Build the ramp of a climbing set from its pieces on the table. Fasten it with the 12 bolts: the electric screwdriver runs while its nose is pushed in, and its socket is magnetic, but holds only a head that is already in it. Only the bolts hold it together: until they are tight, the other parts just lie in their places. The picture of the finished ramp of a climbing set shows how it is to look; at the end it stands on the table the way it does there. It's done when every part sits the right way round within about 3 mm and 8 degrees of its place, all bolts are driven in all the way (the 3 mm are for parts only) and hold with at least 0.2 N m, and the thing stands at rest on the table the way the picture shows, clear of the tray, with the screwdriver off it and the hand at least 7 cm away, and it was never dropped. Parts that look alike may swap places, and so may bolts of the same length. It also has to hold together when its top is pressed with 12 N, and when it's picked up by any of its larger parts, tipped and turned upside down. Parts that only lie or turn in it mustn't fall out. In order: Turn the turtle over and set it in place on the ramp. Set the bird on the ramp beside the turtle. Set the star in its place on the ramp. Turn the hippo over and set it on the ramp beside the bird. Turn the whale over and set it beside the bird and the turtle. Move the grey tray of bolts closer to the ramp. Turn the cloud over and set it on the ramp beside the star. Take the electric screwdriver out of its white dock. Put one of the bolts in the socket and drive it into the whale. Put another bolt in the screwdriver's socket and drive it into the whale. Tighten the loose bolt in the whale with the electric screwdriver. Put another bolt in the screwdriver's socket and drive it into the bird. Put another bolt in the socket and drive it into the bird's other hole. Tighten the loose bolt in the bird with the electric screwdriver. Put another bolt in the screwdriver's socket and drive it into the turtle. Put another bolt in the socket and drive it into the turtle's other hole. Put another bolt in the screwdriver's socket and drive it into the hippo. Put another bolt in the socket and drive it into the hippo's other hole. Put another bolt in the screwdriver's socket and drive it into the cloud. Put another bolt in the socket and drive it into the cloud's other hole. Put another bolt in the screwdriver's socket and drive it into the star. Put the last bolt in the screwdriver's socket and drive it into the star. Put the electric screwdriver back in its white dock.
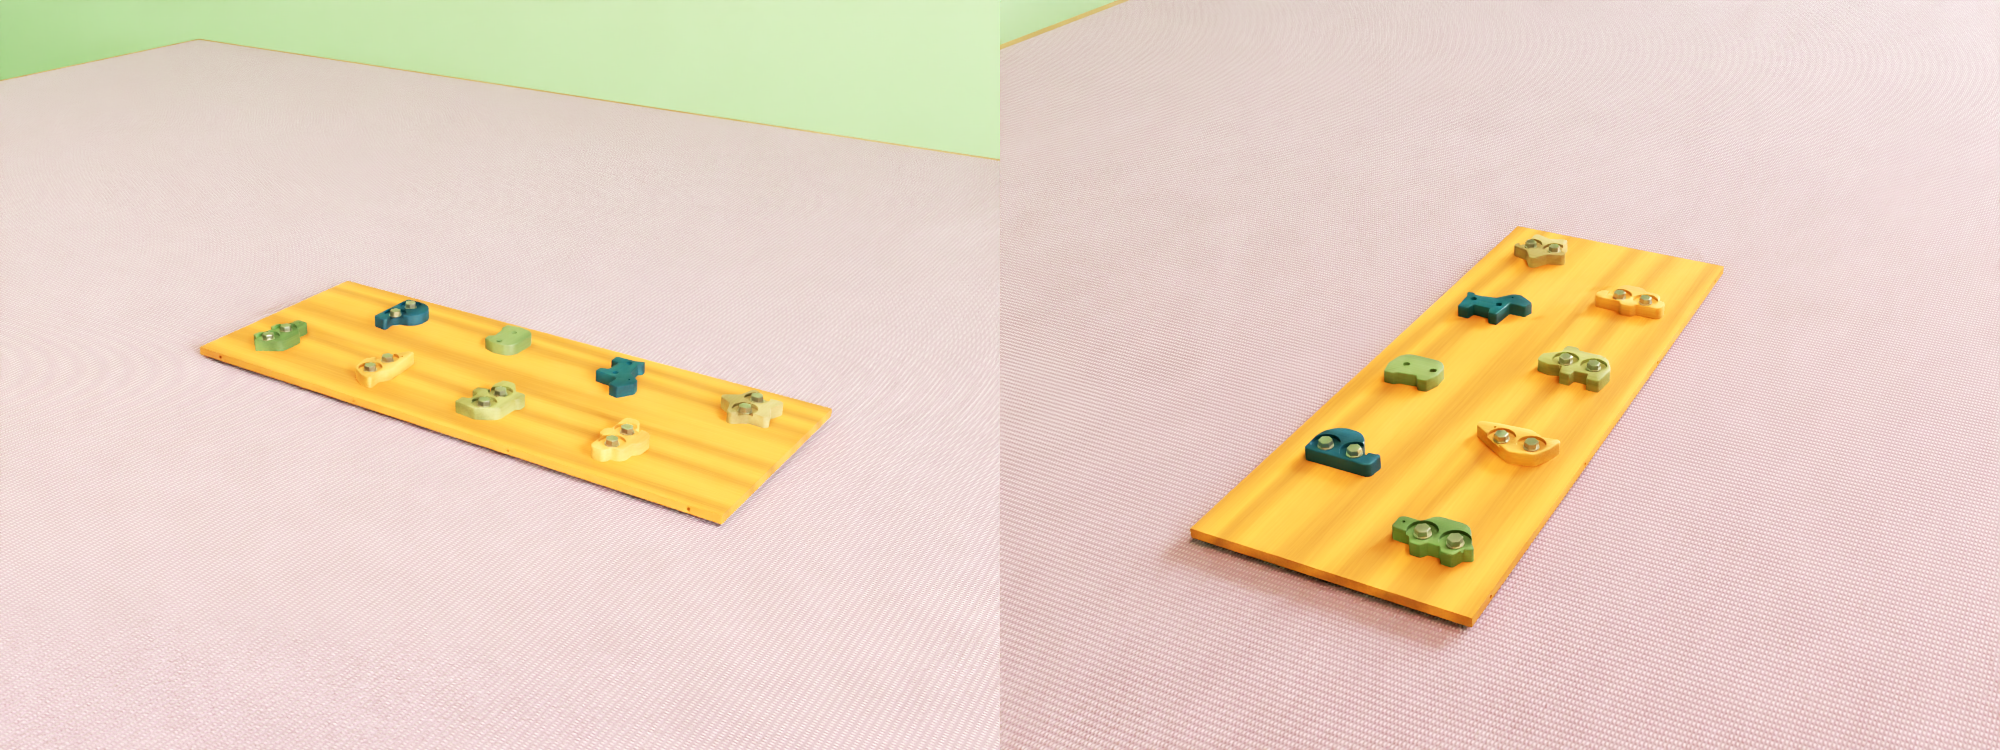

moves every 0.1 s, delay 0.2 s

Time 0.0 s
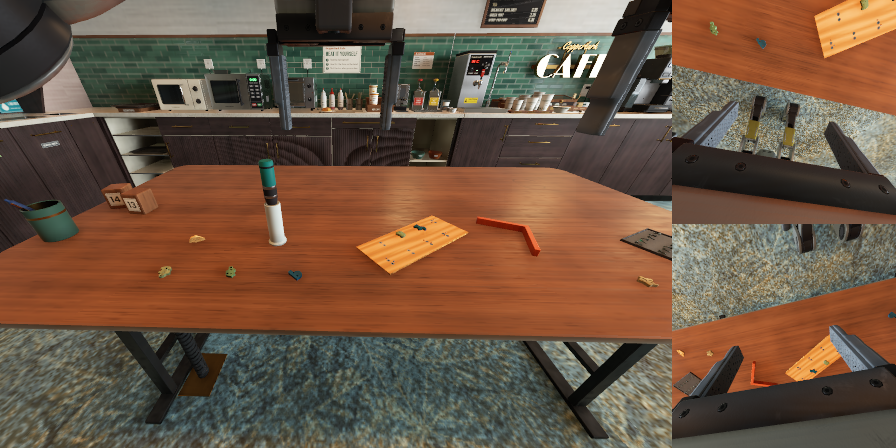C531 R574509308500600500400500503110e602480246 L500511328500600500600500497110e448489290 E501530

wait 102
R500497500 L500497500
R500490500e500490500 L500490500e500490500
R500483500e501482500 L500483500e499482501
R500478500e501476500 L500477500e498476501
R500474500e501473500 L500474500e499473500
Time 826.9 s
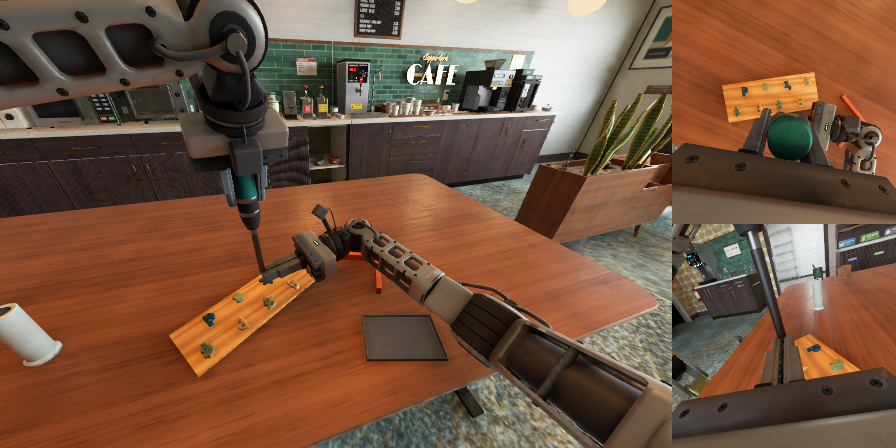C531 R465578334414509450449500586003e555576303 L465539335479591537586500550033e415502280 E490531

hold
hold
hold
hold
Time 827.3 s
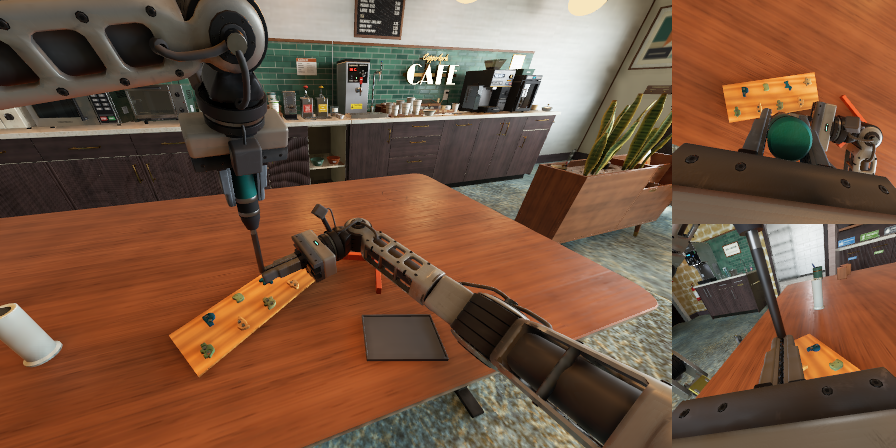C531 R465578334414510450450500586003e556576303 L464538335479591536586500551033e415502280 E490531

hold
hold
hold
hold
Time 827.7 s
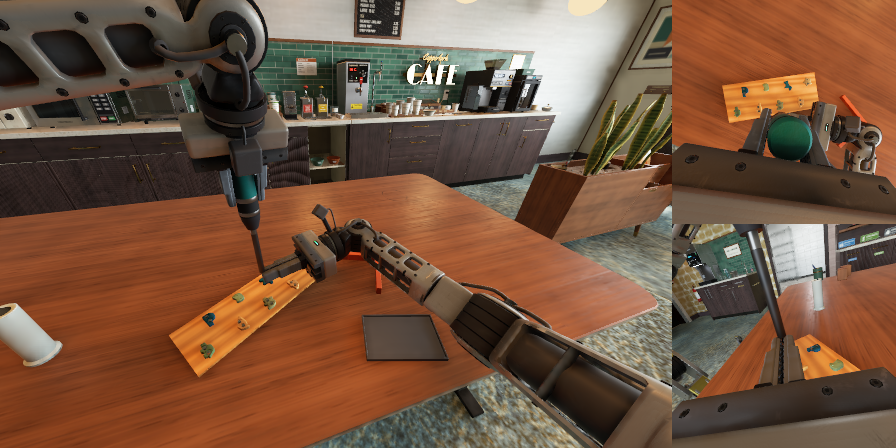C531 R465578334414509450450500586003e555576303 L464539335479591536586500551033e415502280 E490531

hold
hold
hold
hold
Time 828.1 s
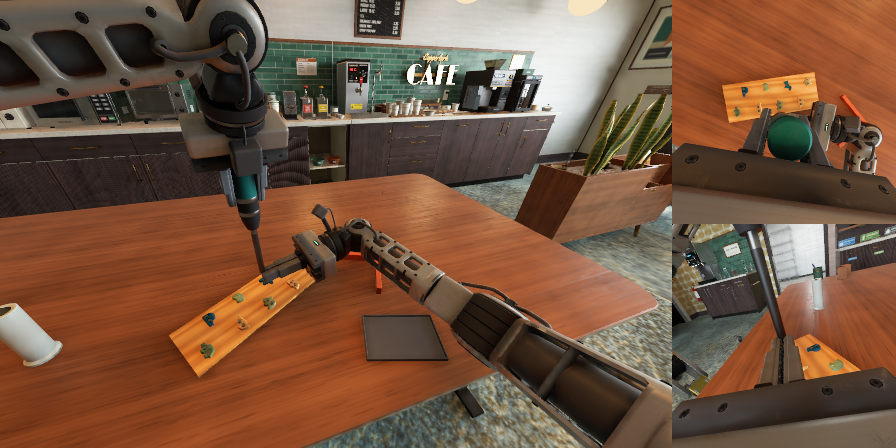C531 R465578334414509450449500586003e556576303 L465539335479591536586500550033e415502280 E490531

hold
hold
hold
hold
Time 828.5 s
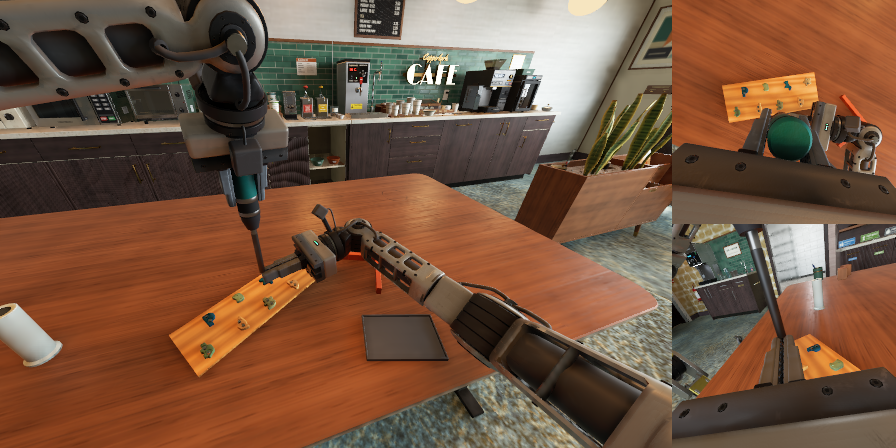C531 R465577334414509450449500586003e555576303 L464539335479591536586500550033e415502280 E490531

hold
hold
hold
R500498500500500501515
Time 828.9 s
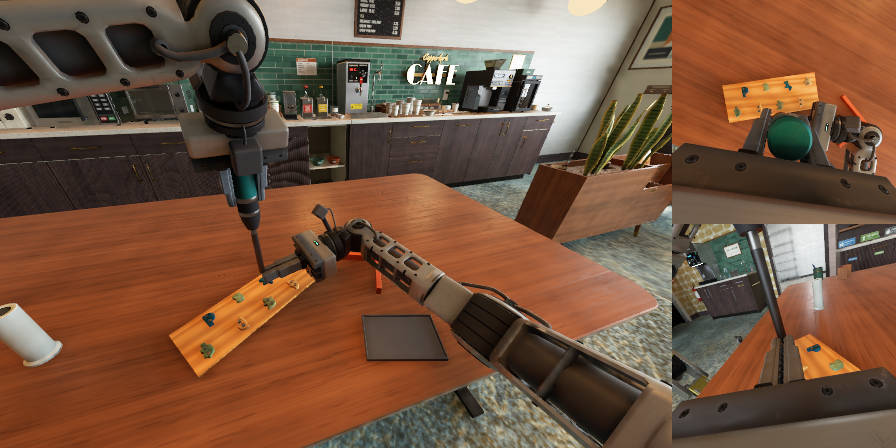C531 R465578334414509450450500586003e556576303 L464538335479591536586500551033e415502280 E490531

R500500500500500500506
R500501500499500500497
R500506499
R500506500500500500497
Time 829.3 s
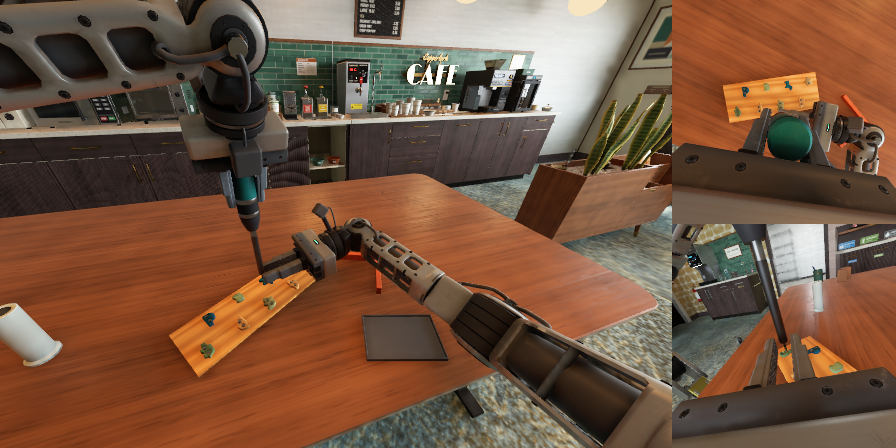C531 R465577334414508450449499586013e555575304 L464540335479591536586500550033e415503280 E490531

R501506500
R503506501
R507507504
R511508507
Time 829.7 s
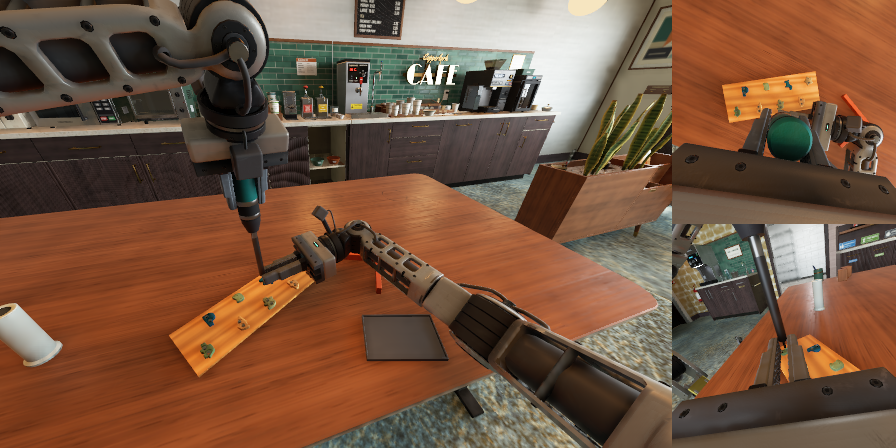C531 R465578334414508449449500586010e555576303 L464540335479591536586500550033e414503280 E490531

R517505509501501495500 L499498499
R523500511502501490503
R531500507503501485500 L501500501
R537502501504501481500 L500501505
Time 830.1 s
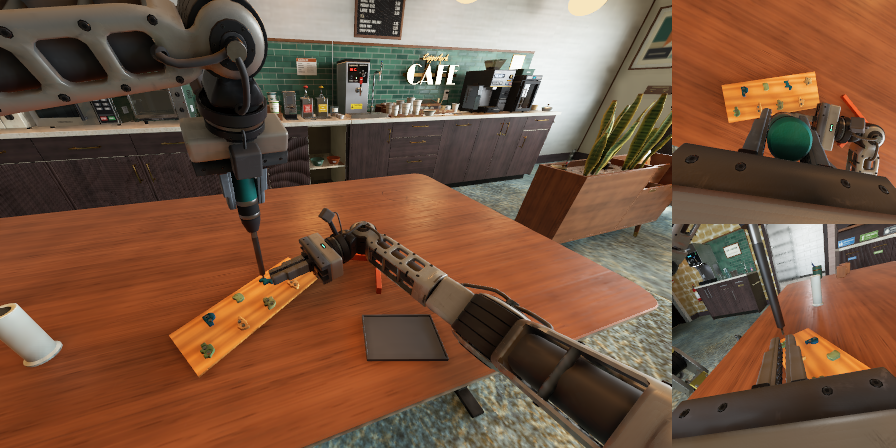C531 R468581336414509450450500586006e557575304 L464540335479591536586500550033e414503280 E490531

R544502496504502479500 L501506515
R549502493505503478500 L501512527
R552502491505503477500 L501517536
R552502490505503477500 L499520541
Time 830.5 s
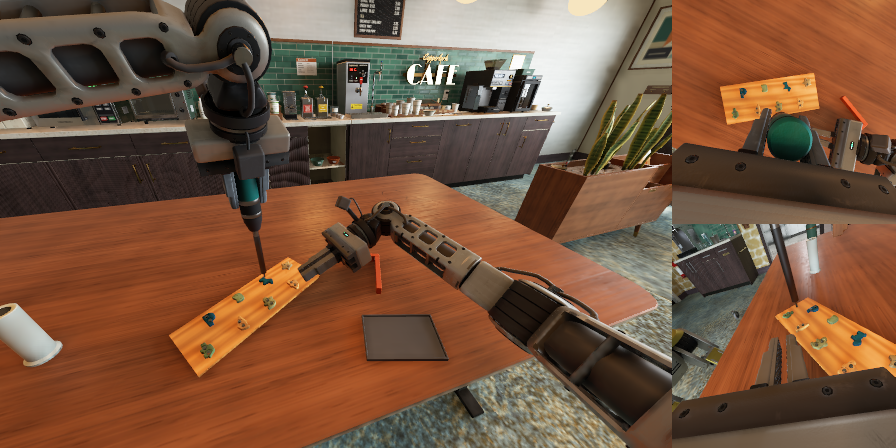C531 R483581338418532453452508588008e572569305 L464540337479591536586500550033e416504281 E490531

R552502490506504477500 L499521543
R552502490506505478500 L500520544
R553502490506506478500 L501518542
R553503491507506478500 L500517538
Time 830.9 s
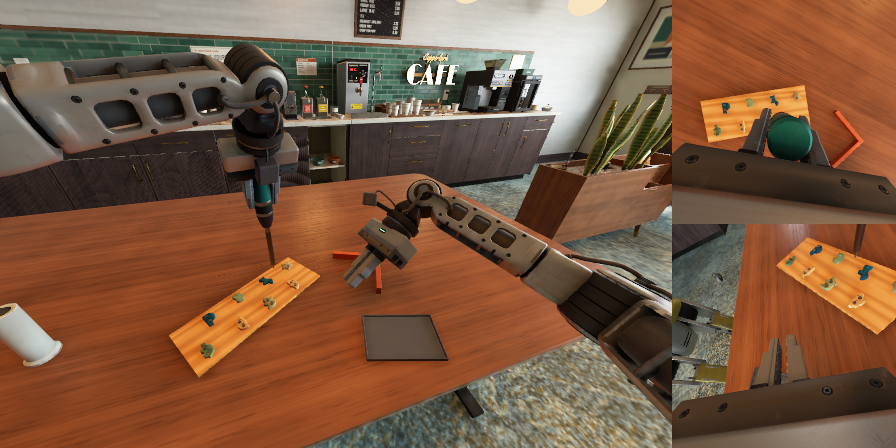C531 R509582333435566463464516592008e591561300 L464550356479591535586500550033e424510287 E490531

R552502492507506478500 L500515529
R551501493507506479500 L500513519
R551500493508507479500 L500511510
R552499493509507479500 L500510504501500500500
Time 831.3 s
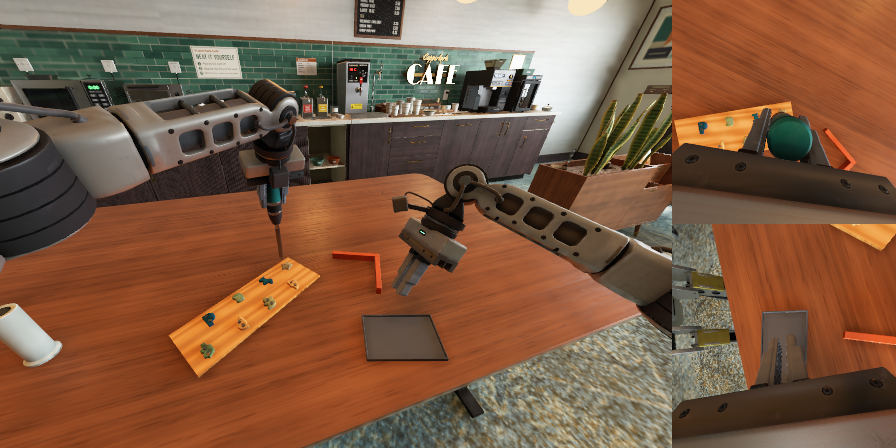C531 R532583329458587476479516596008e605552292 L464558372479591535586501550033e438517292 E490531

R552499493509507480500 L500506501
R549499493509506482500
R536499494507505487500
R522499496504503492500
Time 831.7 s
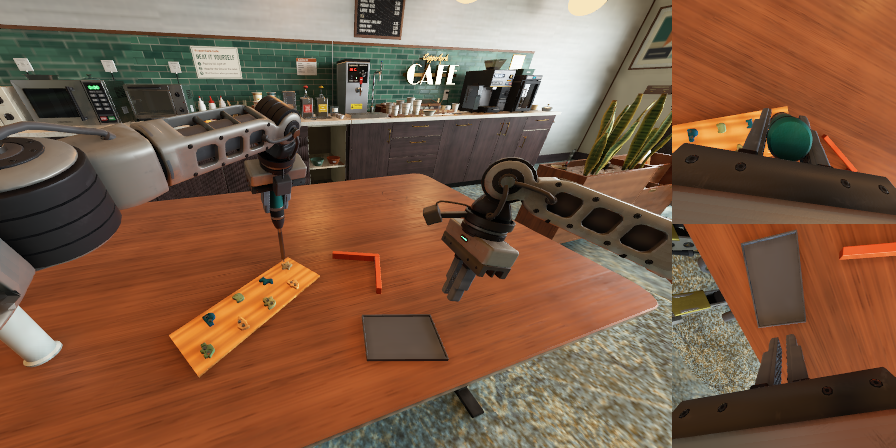C531 R555583326485599492494507600008e615546282 L464563375479591536586500550033e440520293 E490531

R510500498502501496500
hold
hold
hold
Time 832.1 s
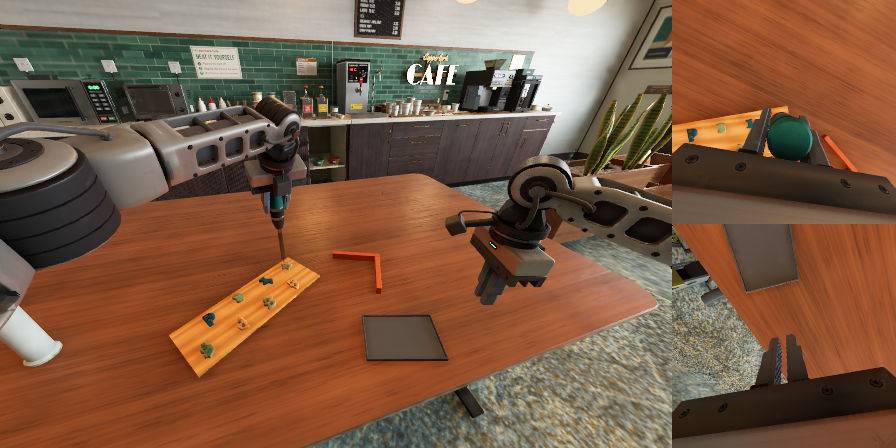C531 R567583324499600500499500600008e619543276 L464563375479591536586500550033e440520293 E490531

R500500500
hold
hold
hold
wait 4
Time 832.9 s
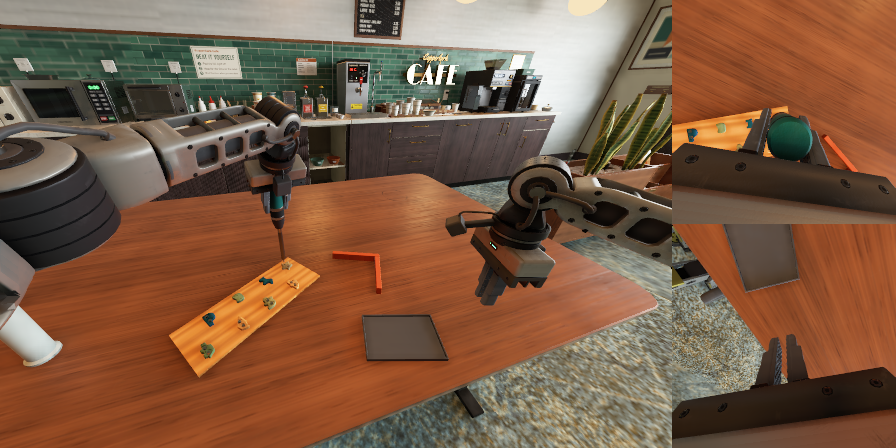C531 R566583324499600500499500600008e619543276 L464563375479591536586500550033e440520293 E490531

hold
hold
hold
hold
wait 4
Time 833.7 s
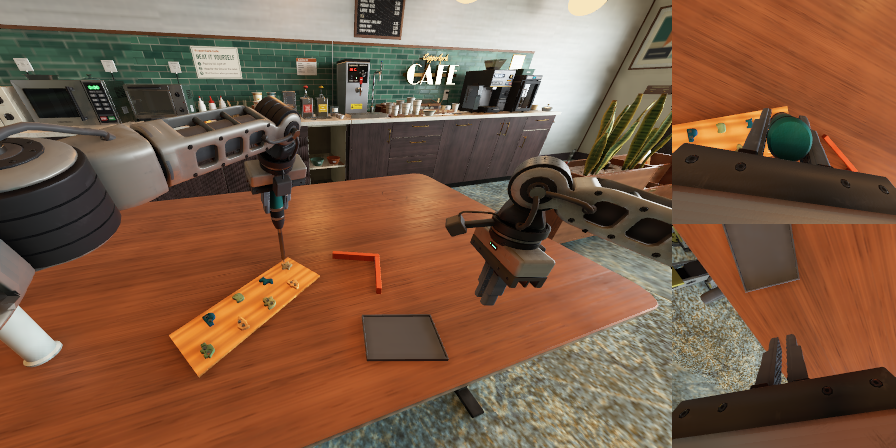C531 R566583324499600500499500600008e619543276 L464563375479591536586500550033e440520293 E490531

hold
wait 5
L500500500
L501501501499500501500
L502502501
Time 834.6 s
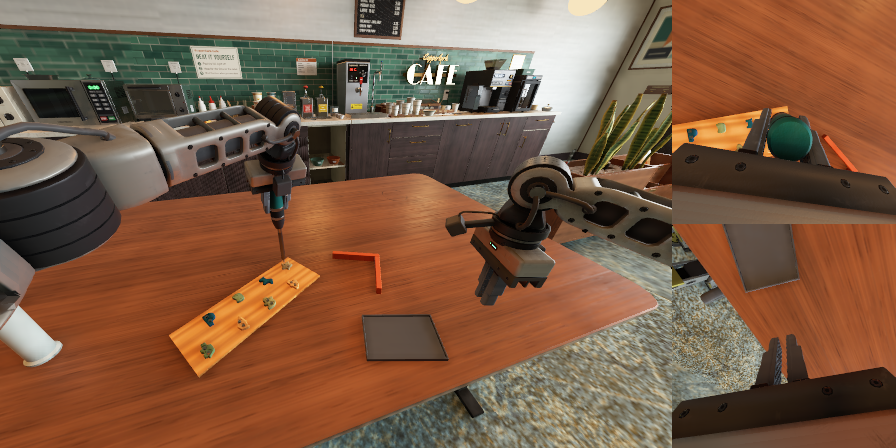C531 R566583324499600500499500600008e619543276 L464563375479591536586500550033e440520293 E490531

L502503500
L500502500
hold
hold
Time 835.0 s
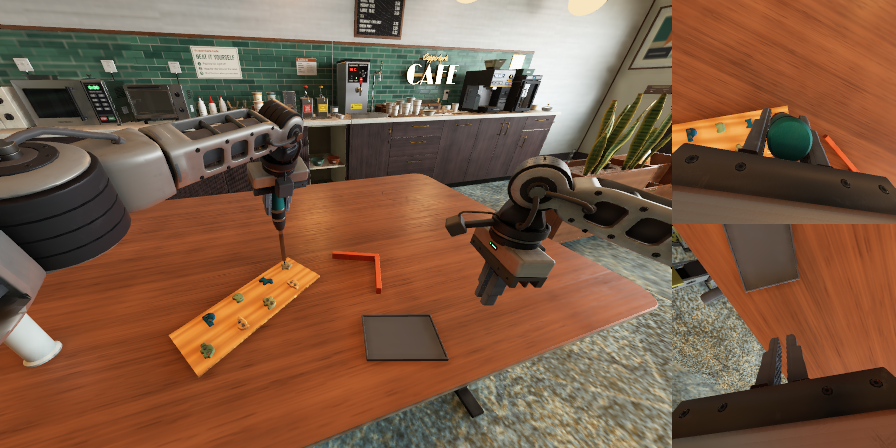C531 R566583324499600500499500600008e619543276 L465564376478591535586501550033e442521294 E490531

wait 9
R500500500500500499497
R495501501499500501500
R488502503499500503500
R477504507499499506500
R463506512499498510500
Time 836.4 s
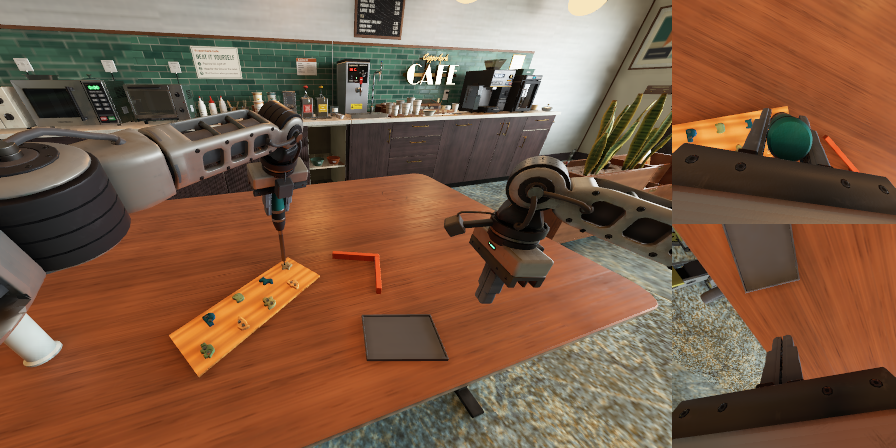C531 R566583324499600500499500600001e619543277 L465564376478591535586501550033e441521294 E490531

R453507514498498512500
R449507514498498513500
R449507514498498513500
R449507514499497514500
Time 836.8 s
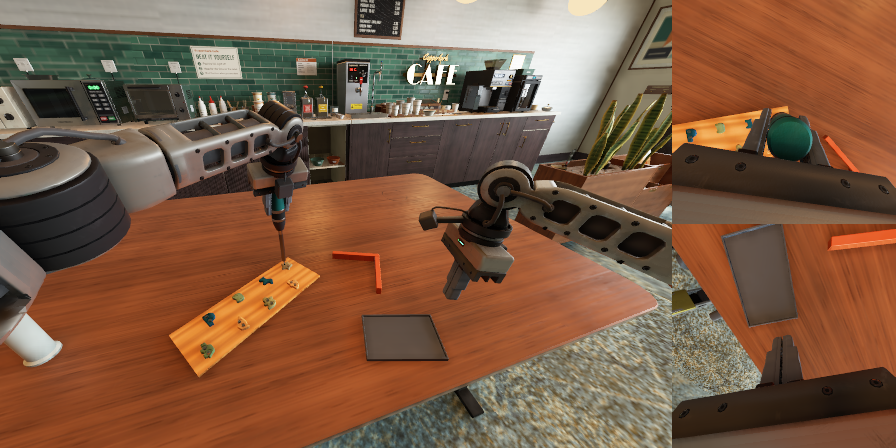C531 R550585329486599497497503600001e612548285 L465564376478591535586501550033e441521294 E490531

R448507513499497514500
R448507513499498514500
R449508514499498514500
R450508515499498514500
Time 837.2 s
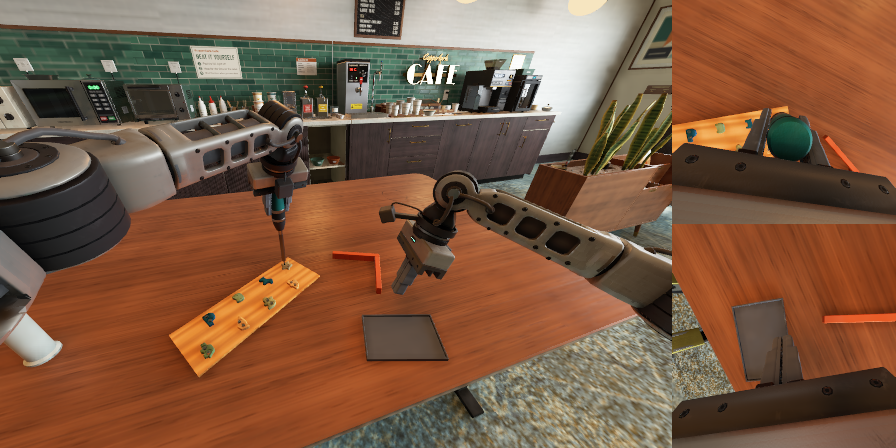C531 R528588335466594493492504600001e601554295 L465564376478591535586501550033e441521294 E490531

R450507516499498514500
R450506516500498514500
R450505516500498514500
R450504516500499514500
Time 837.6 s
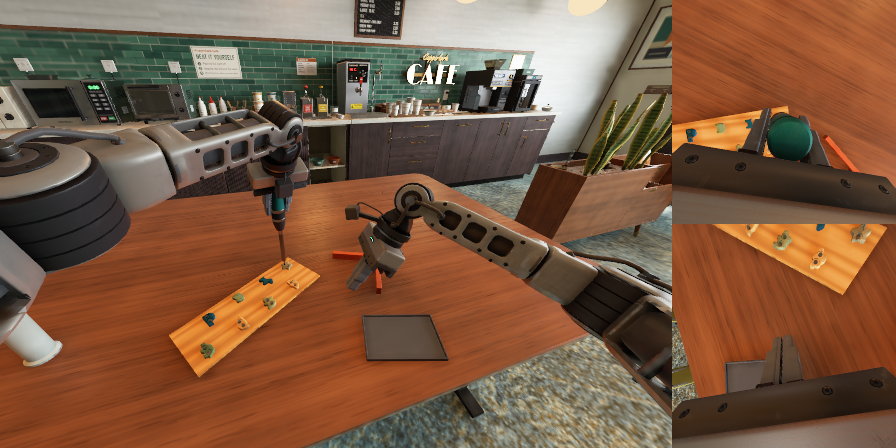C531 R508592341450586490488505599001e588561302 L465564376478591535586501550033e441521294 E490531

R450504516500499514500
R451504516500499514500
R455505514500499513500
R462506512500499512500
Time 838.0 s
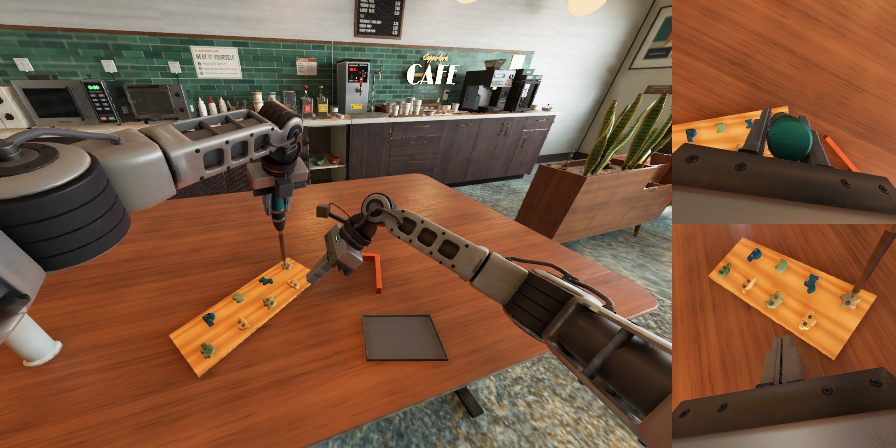C531 R482594349431571487484503599001e571567306 L465564376478591535586501550033e441521294 E490531

R474510509501499508500
R488516505
R497516503501501501500
R500513502
